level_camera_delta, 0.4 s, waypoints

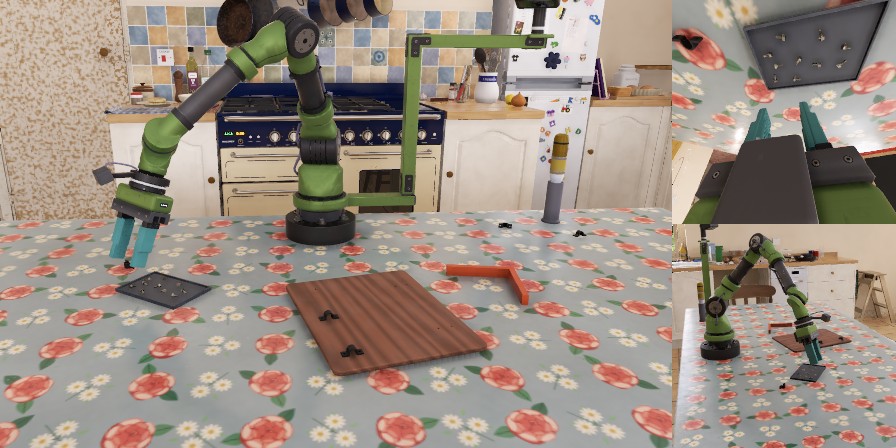R -370 358 916, -27 93 -25, 86 12 -50, 44. Camera 433, 0 31 95, 100 -1 0

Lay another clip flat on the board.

R460500590536524464500
